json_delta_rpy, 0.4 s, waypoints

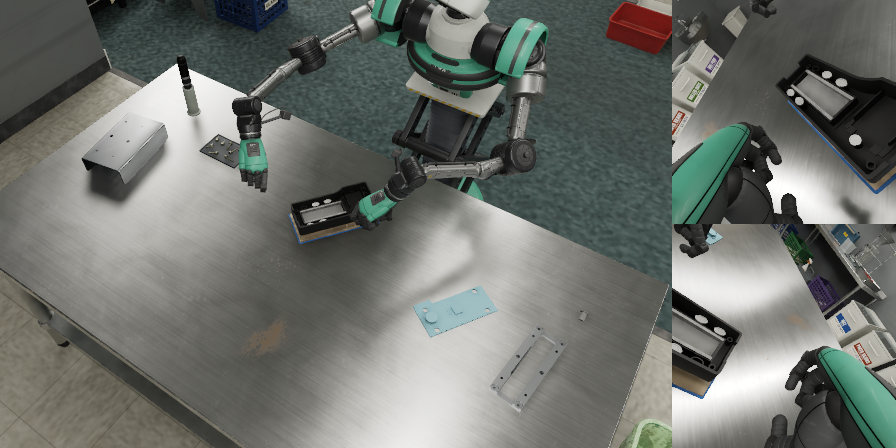R 702 -252 139, 7 0 -100, 70 71 5, 17, tips 17 24 106, 17 70 108, 7 44 74, -10 40 66, -22 39 60. L 616 63 91, -4 4 -100, -68 73 6, 21, tips 17 -21 106, 17 -72 108, 7 -43 74, -10 -41 66, -21 -39 59. Base. Camera 1529 556 1349, -53 -35 -77, -55 83 -1

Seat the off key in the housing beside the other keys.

{"right": {"position": {"x": 0.0, "y": 0.1, "z": -0.3}, "index": {"index_x": 0.2, "index_y": -0.6, "index_z": -0.1}, "middle": {"middle_x": 0.0, "middle_y": 0.0, "middle_z": 0.1}, "ring": {"ring_x": 0.0, "ring_y": 0.0, "ring_z": 0.1}, "little": {"little_x": 0.1, "little_y": 0.0, "little_z": 0.1}}, "left": {"position": {"x": -28.8, "y": 95.9, "z": -5.9}, "rotation": {"roll": 2.2, "pitch": 1.2, "yaw": -10.2}, "thumb": {"thumb_x": 0.1, "thumb_y": 0.0, "thumb_z": -0.1}, "index": {"index_x": 0.0, "index_y": 1.0, "index_z": -1.0}, "middle": {"middle_x": 0.0, "middle_y": 0.0, "middle_z": -0.6}, "ring": {"ring_x": 0.0, "ring_y": 0.0, "ring_z": -0.7}, "little": {"little_x": 0.4, "little_y": 0.0, "little_z": 0.1}}}
